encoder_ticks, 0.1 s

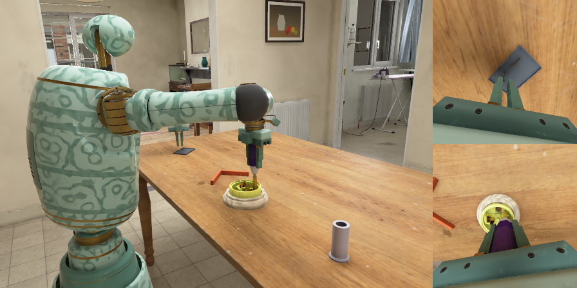R joints 108 47 -102 105 -118 99 19, 507 -229 140, 0 0 -100, 13 -99 0, 32. L joints 83 62 -81 72 113 -96 105, 540 485 50, 0 0 -100, 92 -40 0, 11. Torso joints 245. Base. Camera -105 -1048 486, 48 84 -26, 86 -50 -4
3282,2588,892,3240,707,3176,2264,32,2994,2756,1124,2871,3336,959,3246,11,245,0,0,2048

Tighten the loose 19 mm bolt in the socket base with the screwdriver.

3285,2590,893,3236,714,3178,2245,22,2994,2756,1124,2871,3336,959,3247,11,245,0,0,2048
